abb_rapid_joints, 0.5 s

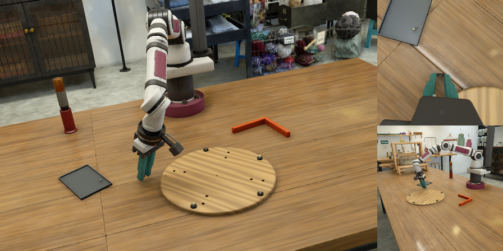R joints 18 65 59 -42 83 111, 434 -215 27, -30 -21 -93, -58 81 1, 16. Camera 1395 -280 634, -88 19 -45, 25 96 -10
MoveAbsJ [17.8,65.2,59.5,-42.3,82.5,111.2], vmax, fine, tool0;
g_MoveTo 15.7;

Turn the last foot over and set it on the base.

MoveAbsJ [17.8,66.0,59.2,-42.1,81.9,111.5], vmax, fine, tool0;
g_MoveTo 14.0;
